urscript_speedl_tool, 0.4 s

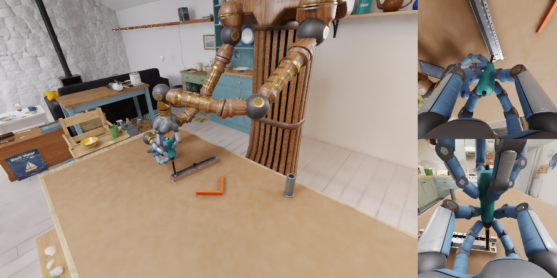R -247 599 914, 63 -1 -77, -55 70 -46, 33, tips 0 -30 173, 26 5 172, 5 23 171, -23 -4 171. L -241 529 910, -6 99 10, 83 10 -55, 28, tips 0 23 177, 23 -4 179, -3 -25 179, -24 3 176. Base. Camera 737, -4 49 87, 100 7 0

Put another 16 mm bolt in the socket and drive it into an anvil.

speedl(in_tool([0.000, 0.000, 0.000, 0.00, 0.00, 0.00]), a=5) # right
rq_move(230) # right
set_thumb([-0.003, -0.033, 0.018]) # right
set_index([0.055, 0.015, 0.040]) # right
set_middle([0.022, 0.045, 0.032]) # right
set_ring([-0.038, -0.016, 0.026]) # right
speedl(in_tool([0.000, 0.000, 0.000, 0.00, 0.00, 0.00]), a=5) # left
rq_move(238) # left
set_thumb([0.000, 0.000, 0.000]) # left
set_index([0.000, 0.000, 0.000]) # left
set_middle([0.000, 0.000, 0.000]) # left
set_ring([0.002, -0.004, -0.003]) # left
set_base([0.000, 0.000, 0.000])
